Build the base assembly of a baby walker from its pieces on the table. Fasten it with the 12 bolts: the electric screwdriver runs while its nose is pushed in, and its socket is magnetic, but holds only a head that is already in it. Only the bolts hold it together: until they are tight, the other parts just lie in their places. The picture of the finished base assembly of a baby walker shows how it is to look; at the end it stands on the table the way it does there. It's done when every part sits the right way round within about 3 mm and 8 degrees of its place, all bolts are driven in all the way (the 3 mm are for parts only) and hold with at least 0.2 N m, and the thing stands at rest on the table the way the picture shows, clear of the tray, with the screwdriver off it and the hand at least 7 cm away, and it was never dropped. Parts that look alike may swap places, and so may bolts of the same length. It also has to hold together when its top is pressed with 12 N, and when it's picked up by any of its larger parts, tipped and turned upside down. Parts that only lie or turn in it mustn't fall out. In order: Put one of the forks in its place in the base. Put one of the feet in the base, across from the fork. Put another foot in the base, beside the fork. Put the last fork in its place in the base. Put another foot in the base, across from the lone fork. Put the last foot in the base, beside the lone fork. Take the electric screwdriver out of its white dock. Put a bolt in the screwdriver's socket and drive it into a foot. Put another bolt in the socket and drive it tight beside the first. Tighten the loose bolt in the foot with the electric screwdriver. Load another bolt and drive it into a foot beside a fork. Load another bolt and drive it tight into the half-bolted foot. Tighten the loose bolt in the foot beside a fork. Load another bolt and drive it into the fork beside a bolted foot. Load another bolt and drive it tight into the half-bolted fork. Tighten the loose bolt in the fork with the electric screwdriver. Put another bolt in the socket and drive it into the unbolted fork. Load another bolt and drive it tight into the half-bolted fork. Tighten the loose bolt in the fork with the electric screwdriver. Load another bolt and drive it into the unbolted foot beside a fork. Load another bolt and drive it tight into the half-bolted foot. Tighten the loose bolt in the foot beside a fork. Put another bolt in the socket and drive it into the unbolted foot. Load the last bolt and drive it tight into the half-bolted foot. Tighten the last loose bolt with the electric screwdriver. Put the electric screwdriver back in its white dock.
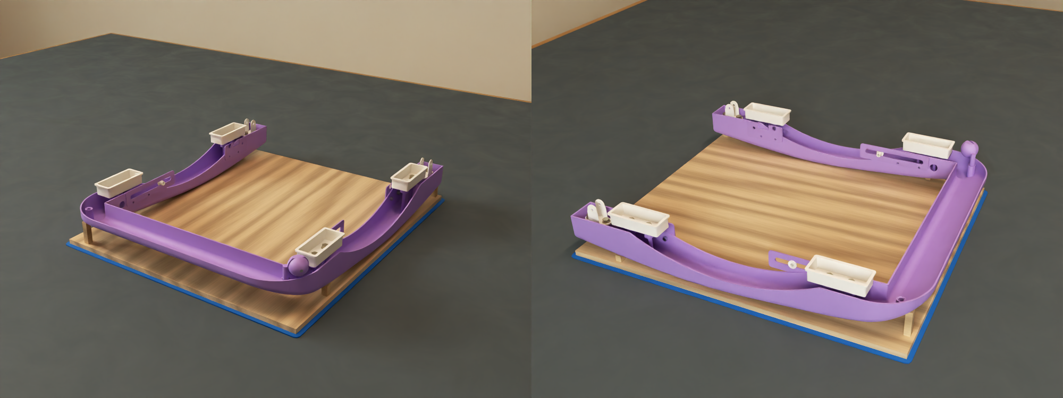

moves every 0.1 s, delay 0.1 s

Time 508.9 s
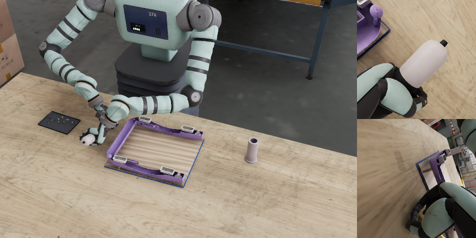C540 R430781571492595470597501476000t516534590i516543591m506537558e363729641 L410768541405529510479414546000t513469602i517463603m504465601e514742578

Rt500497500i500503500
Rt500496500 Lt506483494
Rt500495501i499504501
Ri499504501
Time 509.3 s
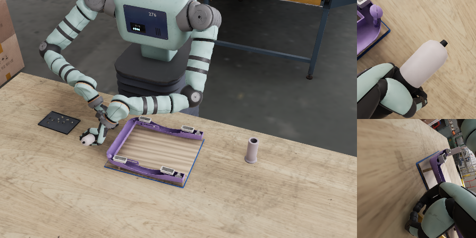C540 R430782571492595470597501476000t516531589i516545590m506537558e363729641 L410768541405529510479414546000t513469602i517463603m504465601e514742578

Rt500496501i499504501
Ri499504501
Lt506482493
hold
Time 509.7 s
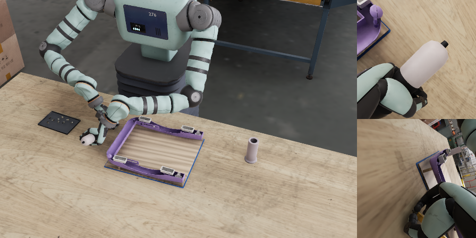C540 R430782571492595470597501476001t516528589i516548590m506537558e363729641 L410768541405529510479414546000t513469602i517463603m504465601e514742578

hold
Ri499501501
Rt500499502i499501502
R500498500
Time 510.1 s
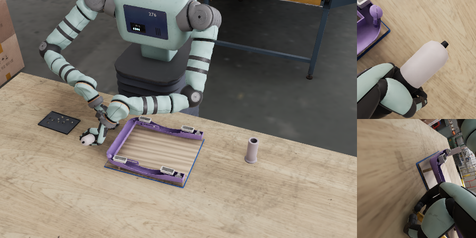C540 R430781571492595470597501477002t516528590i515548590m506537558e363729641 L410768541405529511479414546000t513469602i517463603m504465601e514742578

R500496501
R501494502
R502492503t500501500
R502492502t500502499i500500499
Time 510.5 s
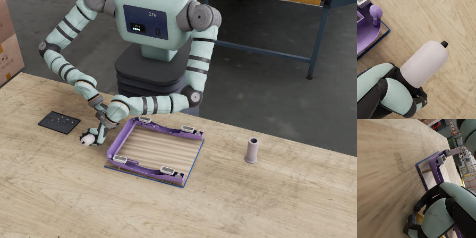C540 R430780571492595470597501476003t516527591i515549592m506537558e363728641 L410768541405529511479414546000t513469602i517463603m504465601e514742578

R501494502i500500499m500500501
Rt499501499m500500502
R501498501t499500500i500501500
Rm500500502
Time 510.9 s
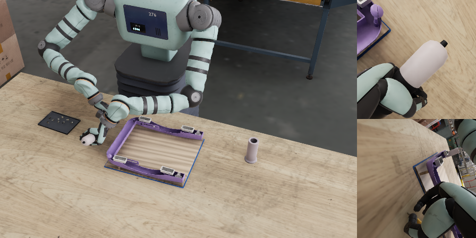C540 R430779572492595470597501476002t515529590i515550591m506537560e362728641 L410768541405529510479414546000t513469602i517463603m504465601e514742578

hold
Rm499500502
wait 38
R501498501
R502496501 L501497500
R503492501501501500500 L501496499
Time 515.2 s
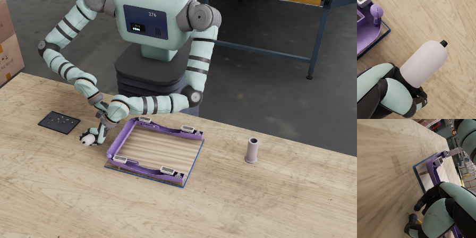C540 R430778572492595470597501476002t515529590i515550591m505537562e362728641 L410768541405529510479414546000t513469602i517463603m504465601e514742578

R506486500502503499500 L502492496499500500500
R509481498503505498500 L503488493498500500500
R513475495505507498500 L508482490496500500500
R516469493506509497500 L514476487493500501500
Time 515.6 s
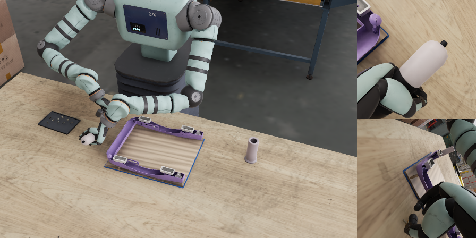C540 R433772571492596474596500471002t515529590i515550591m505537562e362726639 L411765539405529509479415548000t513469602i517463603m504465601e514742577

R519467492506511496500e509495479 L519469485490499502500e512502500
R519468491506511496500 L524464484489499503500
R519471491507511497500 L527463486488499503500
R519475491507511497500 L529464488487499503500
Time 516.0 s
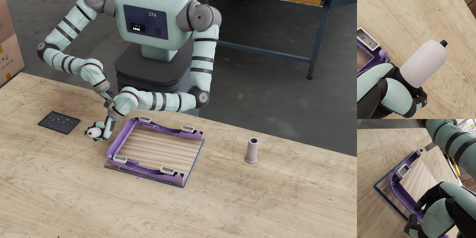C540 R440759567494599485590499456002t515529590i515550591m505537562e365724630 L420752531404526504482422560000t513469602i517463603m504465601e520742576

R519480491506511496500 L533467493486499503500
R519483491506511496500 L537470499485499503500
R519485493506511496500 L541474505484499503500
R519487493506511496500 L543477509484499504500
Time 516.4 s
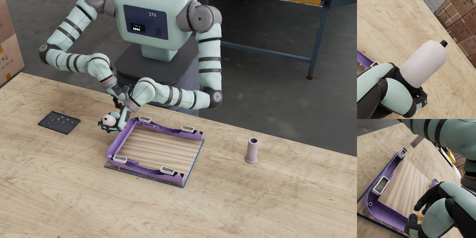C540 R450750563499600497579499439002t515529590i515550591m505537562e372719618 L437737529402521496484439577000t513469602i517463603m504465601e538743578

R519487492506511496500 L544478511484500504500
R520486492506511496500 L545479511484500504500
R519487492506512496500 L545480510484499504500e546495523
R518487492507511497500 L543482511485499504500
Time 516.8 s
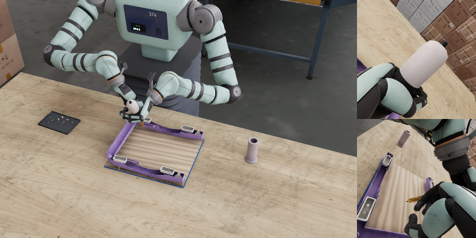C540 R458746559504600506569502428002t515529590i515550591m505537562e377717612 L455729533401514492486456589000t513469602i517463603m504465601e552744585

R518486492507511496500 L541485514486499503500
R518487492506511496500 L541489518486499503500
R517490492505511496500 L540495524487499503500
R516494492506511496500e518500491 L539500527488500503500
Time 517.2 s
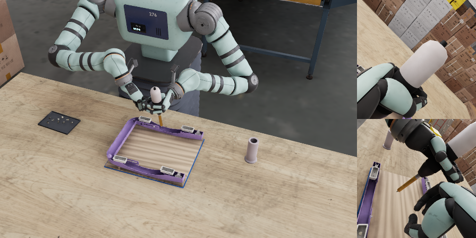C540 R466741555511598516556507417002t515529590i515550591m505537562e384713604 L474723539401508487486475596000t513469602i517463603m504465601e571740599

R516498492506511496500 L539502528488500503500
R517502491506511496500 L537504527489499503500
R517505492506511496500 L532506524491499502500
R516506493506511497500 L525508520493500502500
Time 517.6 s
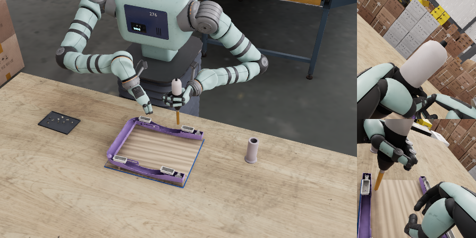C540 R474741551520595523542513410002t515529590i515550591m505537562e392713601 L491725550401501486486490599000t513469602i517463603m504465601e584735624

R514505493505510497500 L516508514495500502500
R512504495503508497500 L509507509497500501500
R507502497502505498500 L504505505
R504500499501503499500 L500502502
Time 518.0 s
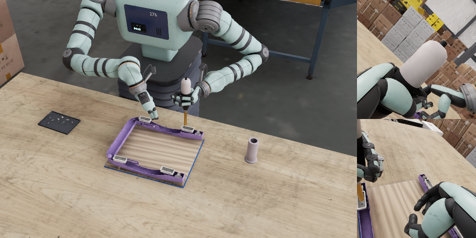C540 R480744548528592527530518406002t515529590i515550591m505537562e399714599 L497728555401498486486497599000t513469602i517463603m504465601e586730638

R501499500 L499500501
hold
hold
hold
hold
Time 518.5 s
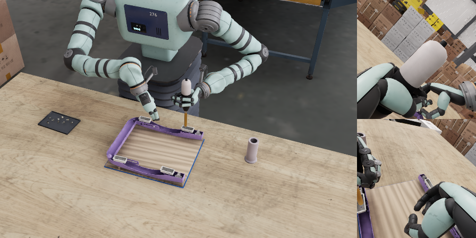C540 R481744548529592527528518406002t515529590i515550591m505537562e400714598 L497729555401498486486497599000t513469602i517463603m504465601e586730638

hold
hold
hold
hold
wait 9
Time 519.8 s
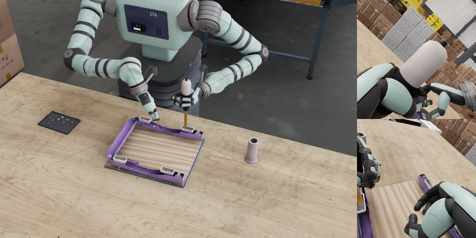C540 R481744548529592527529518406002t515529590i515550591m505537562e400714598 L497729555401498486486496599000t513469602i517463603m504465601e586730638

hold
hold
hold
hold
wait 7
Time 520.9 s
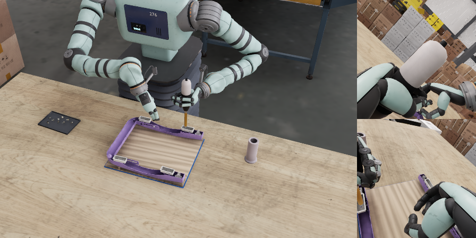C540 R481744548529592527529518406002t515529590i515550591m505537562e400714598 L497729555401498486486496599000t513469602i517463603m504465601e586730638

hold
hold
hold
hold
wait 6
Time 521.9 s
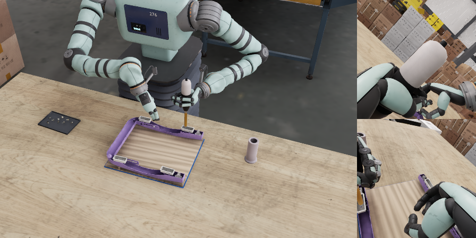C540 R481744548529592527529518406002t515529590i515550591m505537562e400714598 L497729555401498486486496599000t513469602i517463603m504465601e586730638

L500499502
hold
L500500503
L499501503
L499502502
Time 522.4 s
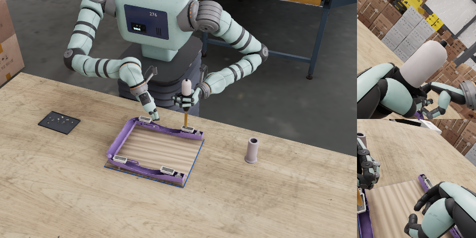C540 R481744548529592527529518406002t515529590i515550591m505537562e400714598 L497730556401498486486496599000t513469602i517463603m504465601e586730639

L500502502
L500502502
L499501501
L499500501
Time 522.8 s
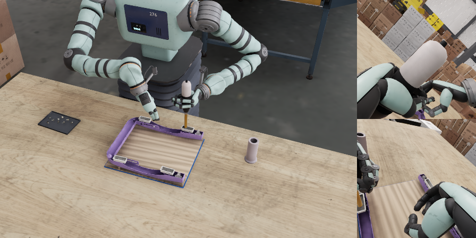C540 R481744548529592527529518406002t515529590i515550591m505537562e400714598 L497732556401498486486496599000t513469602i517463603m504465601e586731639

hold
hold
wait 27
L499500501
L499501501
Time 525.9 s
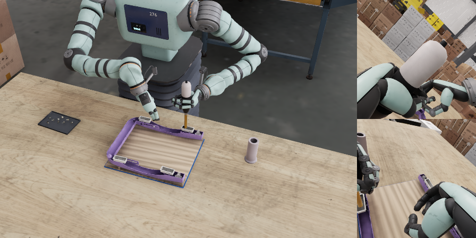C540 R481744548529592527529518406002t515529590i515550591m505537562e400714598 L497732556401498486486496599000t513469602i517463603m504465601e586731639

L499500502
hold
hold
L499497501
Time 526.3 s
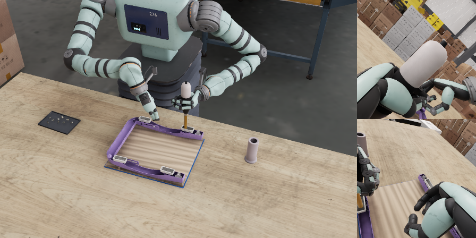C540 R481744548529592527529518406002t515529590i515550591m505537562e400714598 L497733556401498486486497599000t513469602i517463603m504465601e585731640

L499497500
hold
L500499500
hold
